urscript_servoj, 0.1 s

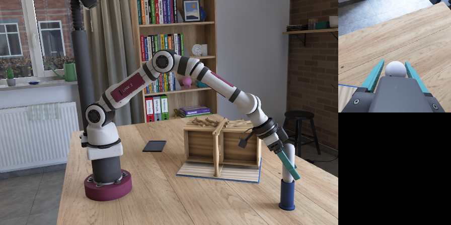R joints 32 50 75 -3 25 -11, 536 -329 123, 47 -27 -84, -50 -87 0, 60. Camera -18 -1036 523, 24 94 -23, 96 -26 -6
servoj([0.5586, 0.8672, 1.3082, -0.0559, 0.4443, -0.1924])
rq_move(63)

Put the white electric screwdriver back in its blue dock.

servoj([0.5565, 0.8435, 1.3043, -0.0704, 0.4756, -0.1926])
